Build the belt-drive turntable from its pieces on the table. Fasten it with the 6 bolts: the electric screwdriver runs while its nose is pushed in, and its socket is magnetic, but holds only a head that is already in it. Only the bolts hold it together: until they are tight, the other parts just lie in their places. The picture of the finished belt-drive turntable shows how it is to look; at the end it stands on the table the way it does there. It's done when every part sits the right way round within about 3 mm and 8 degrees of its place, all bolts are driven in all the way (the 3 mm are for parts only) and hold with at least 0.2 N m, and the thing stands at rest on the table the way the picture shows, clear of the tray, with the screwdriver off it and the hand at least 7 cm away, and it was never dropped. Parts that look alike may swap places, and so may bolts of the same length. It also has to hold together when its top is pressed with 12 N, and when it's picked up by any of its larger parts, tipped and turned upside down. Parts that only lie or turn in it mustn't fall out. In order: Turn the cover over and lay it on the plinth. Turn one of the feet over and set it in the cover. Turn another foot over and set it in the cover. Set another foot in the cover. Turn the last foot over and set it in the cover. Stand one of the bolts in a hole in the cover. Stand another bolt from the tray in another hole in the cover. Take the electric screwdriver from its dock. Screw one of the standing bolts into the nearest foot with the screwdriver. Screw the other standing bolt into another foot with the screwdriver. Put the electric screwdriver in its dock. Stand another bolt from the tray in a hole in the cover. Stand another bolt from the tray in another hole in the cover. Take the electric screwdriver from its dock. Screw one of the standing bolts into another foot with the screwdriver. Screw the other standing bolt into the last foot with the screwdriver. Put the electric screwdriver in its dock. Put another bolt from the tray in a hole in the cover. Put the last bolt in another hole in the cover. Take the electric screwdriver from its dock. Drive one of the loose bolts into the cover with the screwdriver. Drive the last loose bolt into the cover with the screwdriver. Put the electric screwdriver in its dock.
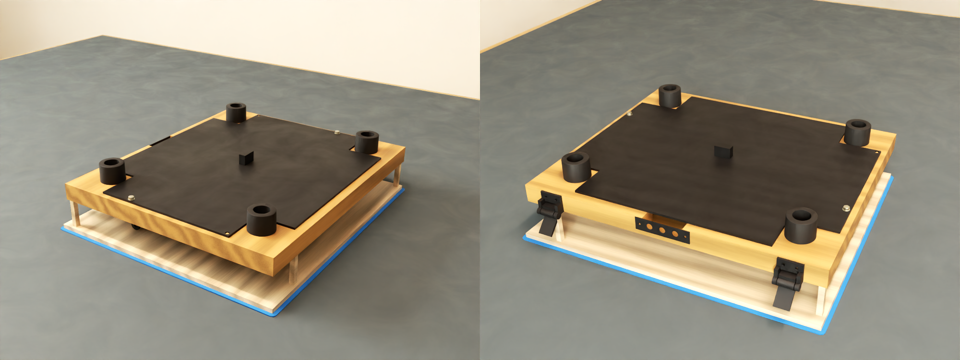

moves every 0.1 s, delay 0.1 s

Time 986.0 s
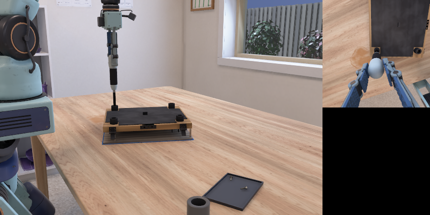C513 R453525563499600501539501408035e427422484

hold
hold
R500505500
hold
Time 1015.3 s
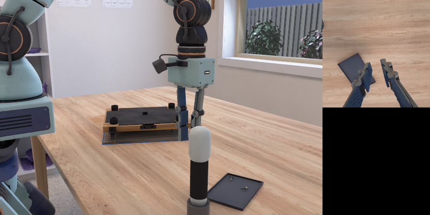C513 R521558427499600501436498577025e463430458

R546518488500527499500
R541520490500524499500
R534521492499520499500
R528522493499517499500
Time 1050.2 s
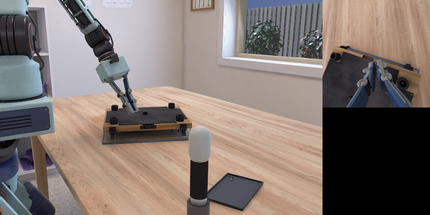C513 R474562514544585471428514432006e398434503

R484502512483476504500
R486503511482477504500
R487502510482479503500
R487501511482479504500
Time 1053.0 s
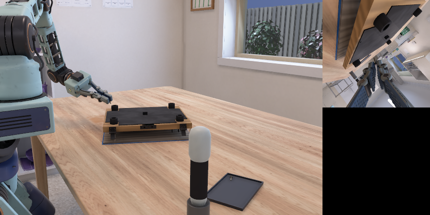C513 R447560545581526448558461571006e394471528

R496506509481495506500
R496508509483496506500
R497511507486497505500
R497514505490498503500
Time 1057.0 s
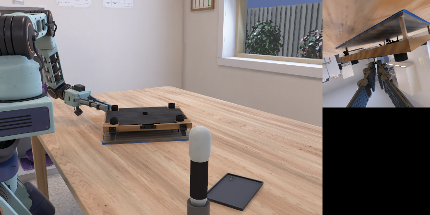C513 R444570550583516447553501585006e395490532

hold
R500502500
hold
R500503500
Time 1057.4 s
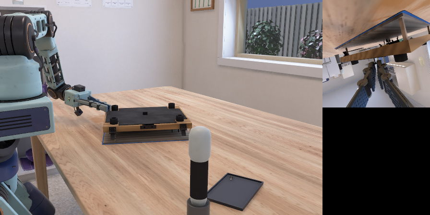C513 R444570550583515447553501584006e395491532

R500500500
hold
hold
hold
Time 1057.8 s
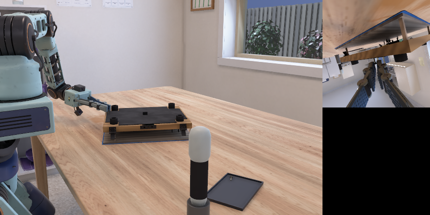C513 R444570550583516447553501585006e395490532

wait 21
R499501501
hold
R499501501
R499501500
hold
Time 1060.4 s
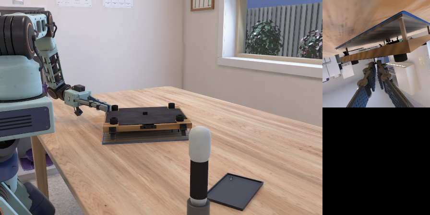C513 R444570550583516447554501584006e395491532

hold
R500501500
hold
R500500501
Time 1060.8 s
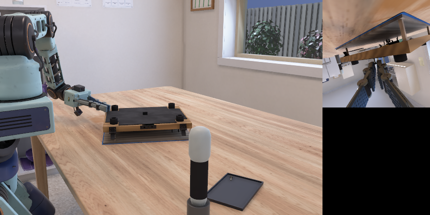C513 R444571551583516447553501585006e394491532

R500500501
hold
R499501499
hold
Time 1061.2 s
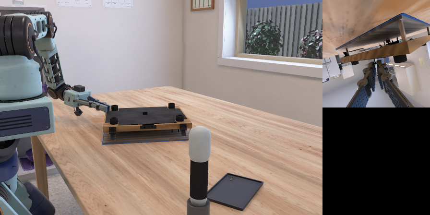C513 R444571551583516447554501584006e395491533

R500501499
hold
R500501500
hold
hold
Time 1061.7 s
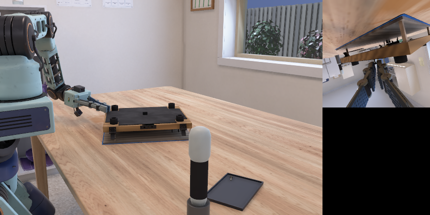C513 R444571551583516447553501585006e394492533

R500501500
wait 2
R500500500
R500501500
hold
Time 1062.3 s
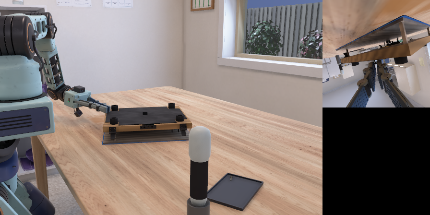C513 R444571551583516447553501585006e394492533

hold
hold
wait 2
Re493501499
hold
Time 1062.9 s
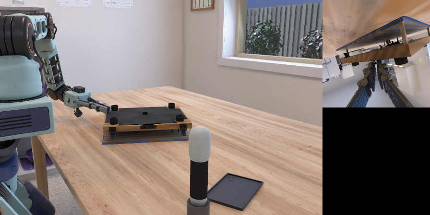C513 R444572551583516447554501584006e394492533

hold
R500500500
hold
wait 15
R500500500500500500515
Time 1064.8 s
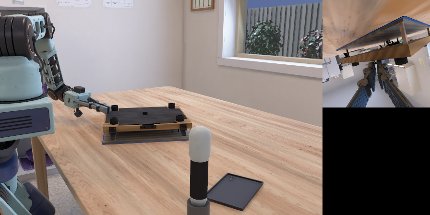C513 R444572551583516447553501585006e393492532

R500500500500500500507
hold
hold
hold
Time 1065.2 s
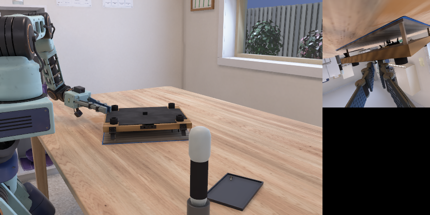C513 R444572551583516447553501585013e393492532

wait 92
R500498500500500500513
R500491499
R502483498501500500500
R506478497505501499500
R512477495509502497500
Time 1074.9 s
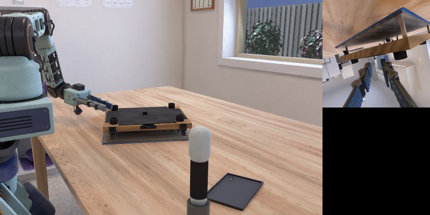C513 R444568550583516447553501585026e393488532

R518478493514503496500
R523482490519504495500
R528487487523506494500
R532491485524507494500
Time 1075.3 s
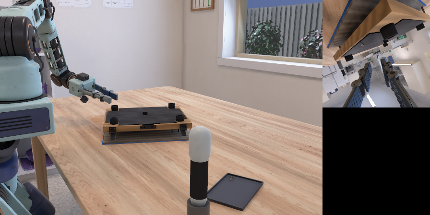C513 R452559547582523448556480580026e395474529

R533494486525508494500
R534495486526509493500
R534497486526510493500
R535498486526511494500
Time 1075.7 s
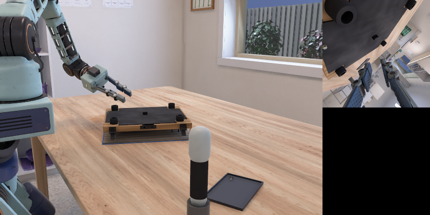C513 R466556541579534449561447559026e401461524

R535499485526512494500
R534500485525512494500
R532499485525513494500
R531499483525514495500
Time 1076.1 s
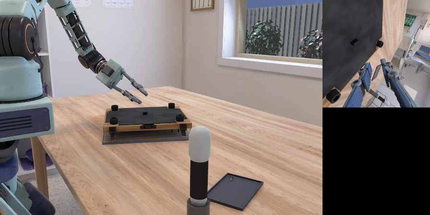C513 R482556534574546452562425522026e407452520

R531499482524514495500
R531500481524515495500
R528500481523516496500
R526500480522517496500
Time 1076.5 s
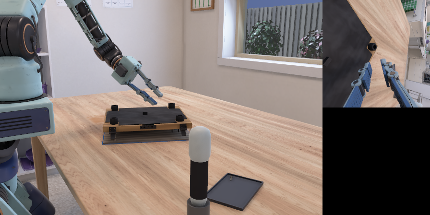C513 R496555527568558455555419479026e414445515

R526500478522518496500
R526501477522518496500
R525501477521518497500
R523501477521519497500
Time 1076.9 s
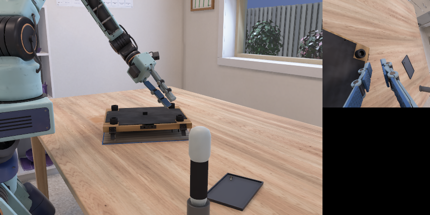C513 R507555517560569460539430440026e420440509

R522500476520521497500
R520500476519521498500
R520501474519521498500
R520501473518521498500
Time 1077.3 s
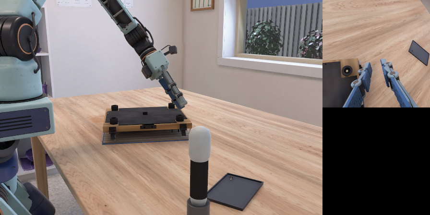C513 R517556507551578465513452413026e428436503

R519499472518522499500
R518498472517523500500
R516498470516524500500
R515499470516524500500
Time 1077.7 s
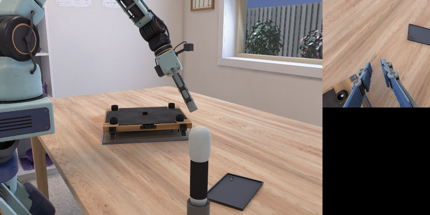C513 R526555495542586471481477404026e438432495

R514500469515524501500
R514501467515525501500
R512502467514525501500
R510501466513526502500
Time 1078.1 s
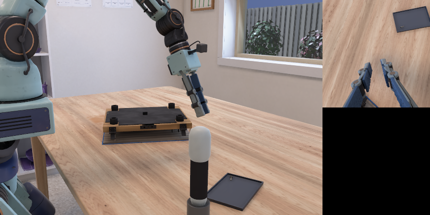C513 R533555481532592478447499415026e448430483

R509501467512526503500
R508501466512526503500
R509503464511526503500
R510505463510526504500
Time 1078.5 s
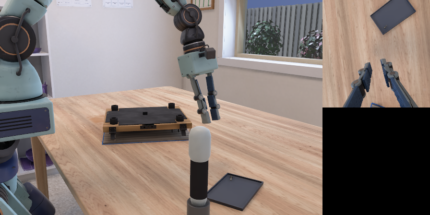C513 R537556465521597486418510444026e456430473

R509507461509527505500
R508509461508527505500
R508514465507525505500
R509520469506524505500
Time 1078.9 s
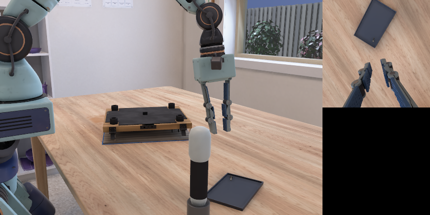C513 R541559448510599494402508483026e466434463

R508524473504521504500
R507526477503517503500
R506527484502512502500
R504527490502507502500
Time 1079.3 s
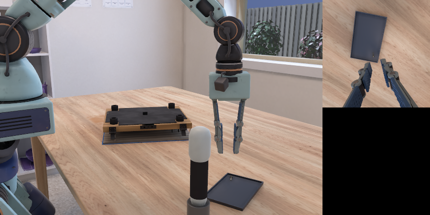C513 R544569436501600499401502516026e477444458

R502523495501504501500
R500518497
R499513499
R499510499
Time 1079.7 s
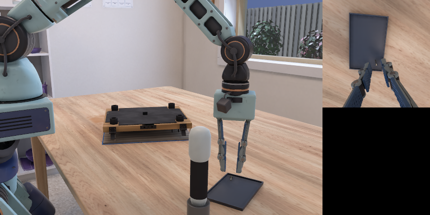C513 R545579433499600501403499523026e483451455

hold
R500501500
hold
hold
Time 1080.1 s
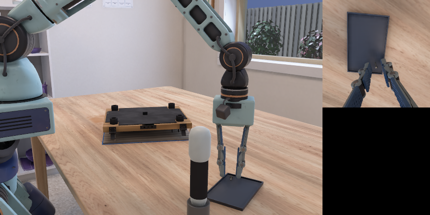C513 R545582433500600501403499523026e484453455

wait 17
R500500500500501500482
R500501498
R501502497
R501502496
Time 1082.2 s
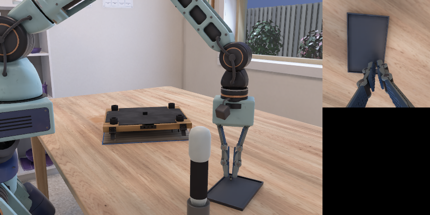C513 R545582432500600501403499524006e484453455

R500503497
R500504498
R501504500
R501504500
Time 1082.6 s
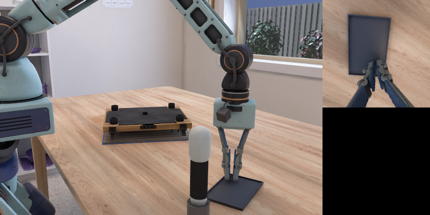C513 R546583431500600501403499524006e485454454

R500504500
R500503500
R500502500
hold
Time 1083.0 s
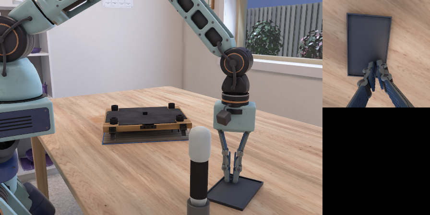C513 R546585431500600501403499524006e486455454

R500501499
R500502499
R500502500
R500500500
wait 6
R500501500
R500502500500500500495
hold
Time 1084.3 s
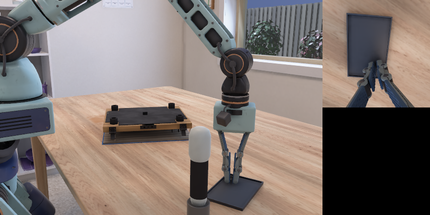C513 R546585431500600501403499524006e486455454

hold
R500499500
hold
R500501500
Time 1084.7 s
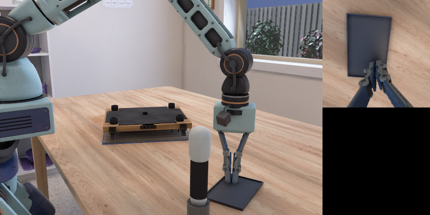C513 R546585431500600501403499524002e486455454

hold
hold
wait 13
R501500498
R502498496
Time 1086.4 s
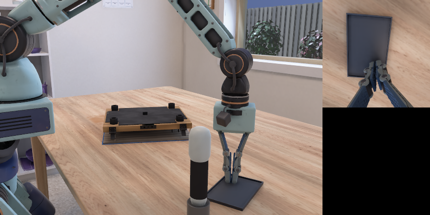C513 R546585431500600501403499524001e486455454

R503498494
R503498493
R502501494
R501502496500500500514
